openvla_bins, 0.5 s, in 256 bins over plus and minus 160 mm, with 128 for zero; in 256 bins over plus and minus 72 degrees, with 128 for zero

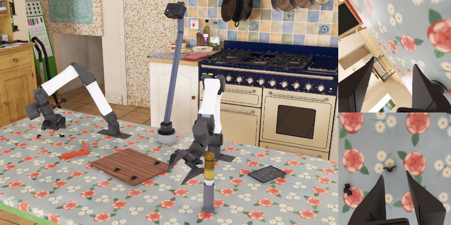R -582 75 2218, 18 76 63, 95 3 -31, 44. L 25 250 1610, -52 76 -40, 76 62 19, 75. Camera 1600, -1 -95 -32

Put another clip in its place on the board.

128 144 136 129 128 127 150 190 122 107 79 140 117 254
